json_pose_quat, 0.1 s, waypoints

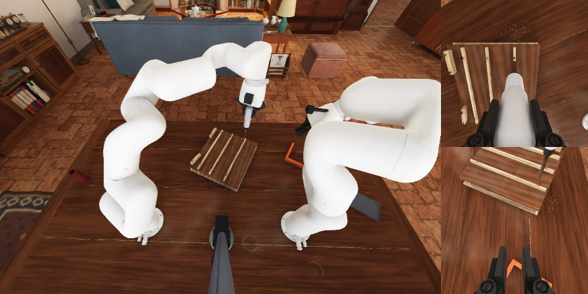R 415 -354 250, 0 64 -77, 100 0 0, 17. L 491 -115 290, -1 0 -100, -42 -91 0, 34. Camera -87 2 799, 59 2 -81, 3 -100 0
{"right": {"position": [0.415, -0.354, 0.250], "rotation": [0.242, -0.664, -0.665, -0.242], "gripper": 0.017}, "left": {"position": [0.491, -0.115, 0.290], "rotation": [0.002, 0.977, -0.215, -0.002], "gripper": 0.034}}

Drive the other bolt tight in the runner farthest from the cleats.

{"right": {"position": [0.415, -0.353, 0.250], "rotation": [0.243, -0.665, -0.664, -0.240]}, "left": {"position": [0.493, -0.115, 0.283], "rotation": [-0.001, 0.977, -0.214, 0.000], "gripper": 0.000}}
